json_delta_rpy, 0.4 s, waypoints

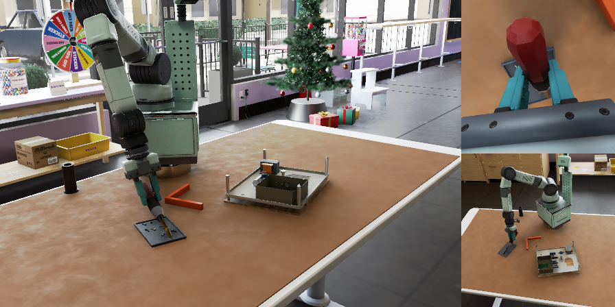R 435 -1 66, 15 22 -96, -38 91 15, 31. Camera 1654 178 572, -95 4 -30, 5 100 -2

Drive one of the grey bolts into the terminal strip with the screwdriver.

{"arm": {"position": {"x": -27.9, "y": -13.6, "z": 12.2}, "grip": 0.00}}
